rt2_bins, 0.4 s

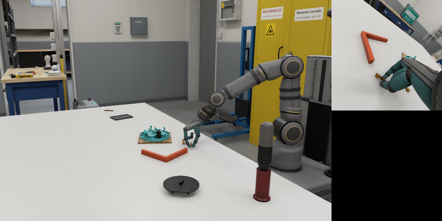R 429 -149 13, 5 13 -99, 88 -47 -1, 0, tips 12 31 103, 14 49 104, 6 37 55. Base. Camera 998 905 448, -38 -89 -23, -92 40 -1

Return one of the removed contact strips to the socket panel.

0 119 113 140 152 116 127 255 128 128 128 128 128 128 128 128 128 128 128 128
